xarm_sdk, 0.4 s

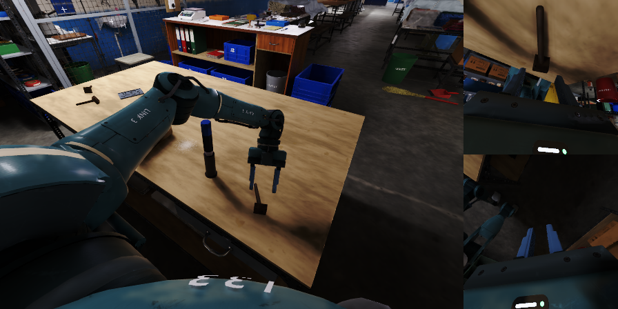R 401 -310 256, 0 0 -100, 77 -64 0, 24. L 466 180 82, -53 -24 -82, 40 -92 1, 60. Base. Head 34 42. Camera 98 47 561, 61 42 -67, 56 -83 0
right.set_servo_cartesian([400.9, -309.8, 256.4, -180.0, 0.0, 49.9])
right.set_gripper_position(187)
left.set_servo_cartesian([465.6, 180.0, 81.6, 179.6, 35.4, 23.5])
left.set_gripper_position(460)
base.move(0.0, 0.0, 0.0)
head.move(34.3, 42.1)

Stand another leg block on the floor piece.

right.set_servo_cartesian([400.8, -310.0, 256.1, -179.9, 0.0, 49.9])
left.set_servo_cartesian([465.6, 179.9, 66.3, 179.6, 35.1, 23.5])
base.move(0.1, 0.0, 0.0)
